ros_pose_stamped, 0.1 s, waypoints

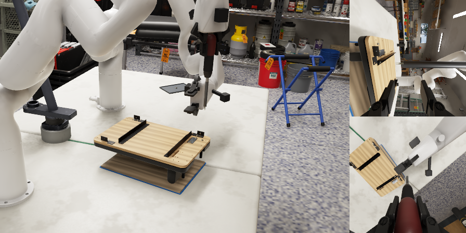R 503 67 364, 1 0 -100, 71 71 1, 34. L 456 78 178, -14 -99 -3, -3 -3 100, 50. Camera 670 -1010 610, -22 89 -40, 96 26 5
right_pose: {position: {x: 0.5032, y: 0.0673, z: 0.3638}, orientation: {x: 0.382, y: 0.924, z: 0.004, w: 0.005}}
right_gripper: {position: 0.0336}
left_pose: {position: {x: 0.4563, y: 0.0781, z: 0.1781}, orientation: {x: 0.716, y: -0.060, z: -0.040, w: 0.695}}
left_gripper: {position: 0.0497}

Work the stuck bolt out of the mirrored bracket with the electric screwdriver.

right_pose: {position: {x: 0.4921, y: 0.0471, z: 0.3772}, orientation: {x: 0.386, y: 0.923, z: 0.004, w: 0.005}}
right_gripper: {position: 0.0000}
left_pose: {position: {x: 0.4548, y: 0.0854, z: 0.1817}, orientation: {x: 0.748, y: -0.115, z: -0.021, w: 0.653}}
left_gripper: {position: 0.0169}
